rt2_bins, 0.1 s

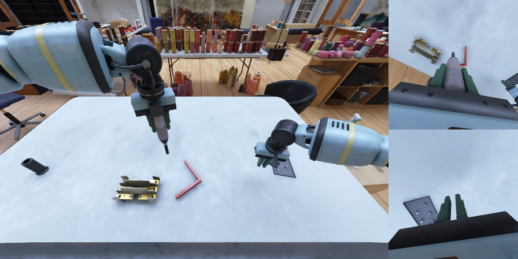R 478 -307 72, 0 1 -100, 22 98 1, 12. L 485 111 301, 0 0 -100, 32 -95 0, 36. Base. Head 0 45. Camera 174 0 599, 71 0 -71, 0 -100 0

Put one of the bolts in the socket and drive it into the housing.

0 129 117 126 128 128 103 227 128 128 128 128 128 128 254 128 128 128 128 128
